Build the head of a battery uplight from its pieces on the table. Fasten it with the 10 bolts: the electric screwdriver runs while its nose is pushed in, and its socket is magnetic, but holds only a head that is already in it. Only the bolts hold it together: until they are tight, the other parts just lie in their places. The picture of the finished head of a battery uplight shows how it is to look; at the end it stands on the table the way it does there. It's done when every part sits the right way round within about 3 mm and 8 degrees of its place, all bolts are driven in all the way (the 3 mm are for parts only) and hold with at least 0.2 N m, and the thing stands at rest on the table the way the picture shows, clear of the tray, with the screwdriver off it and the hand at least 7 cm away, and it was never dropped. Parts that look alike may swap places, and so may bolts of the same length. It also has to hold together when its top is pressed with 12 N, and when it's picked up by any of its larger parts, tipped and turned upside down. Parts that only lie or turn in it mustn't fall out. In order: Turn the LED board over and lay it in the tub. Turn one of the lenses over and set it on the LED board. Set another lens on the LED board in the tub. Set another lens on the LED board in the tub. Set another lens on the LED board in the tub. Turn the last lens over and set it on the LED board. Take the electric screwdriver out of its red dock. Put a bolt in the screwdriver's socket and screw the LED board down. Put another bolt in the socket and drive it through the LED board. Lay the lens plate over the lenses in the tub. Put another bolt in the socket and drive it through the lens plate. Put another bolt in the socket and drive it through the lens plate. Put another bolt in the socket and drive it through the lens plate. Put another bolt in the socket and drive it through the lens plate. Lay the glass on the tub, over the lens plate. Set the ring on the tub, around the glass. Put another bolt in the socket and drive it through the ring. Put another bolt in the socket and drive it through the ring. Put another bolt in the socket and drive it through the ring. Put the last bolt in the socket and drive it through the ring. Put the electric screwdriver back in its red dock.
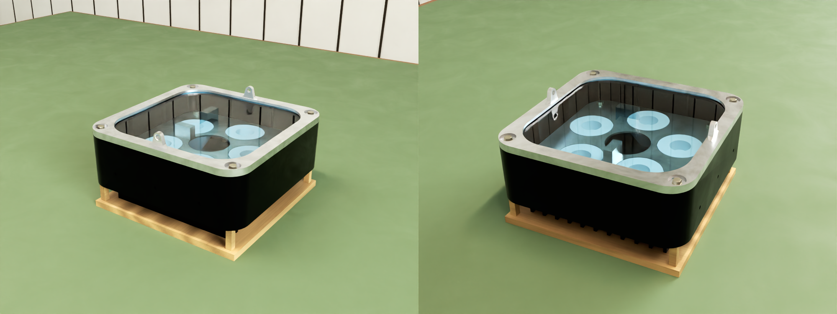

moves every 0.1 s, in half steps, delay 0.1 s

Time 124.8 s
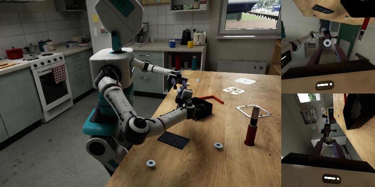C522 R555611516507500600474596502040e492603403 L556610525493499400596526493055e505606642

R502498505 L498500483e503514490
L500500491
hold
hold
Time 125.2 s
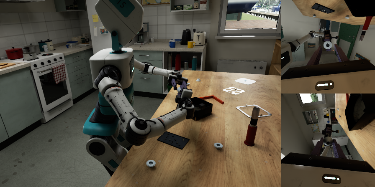C522 R555611517508499600473596503040e492604404 L556610522493500400596526493055e505608641

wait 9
L499500497
L497502494e498510495
L496502486
L495502479e503514486
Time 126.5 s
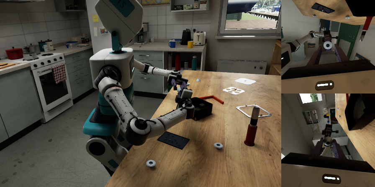C522 R555611517508499600473596503040e492604404 L555610521493500400596526493055e505610640

L496500478
L497502480e503516486
L500504487
L500502491e501514489
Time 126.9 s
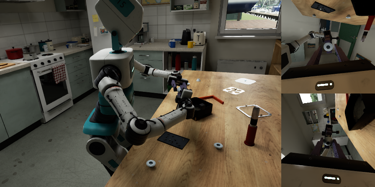C522 R555611517508499600473596503040e492604404 L555611517493499400596526493055e506613637

L500500496
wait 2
L500500500500500500460
L500500500500500500460
L500500500500500500460
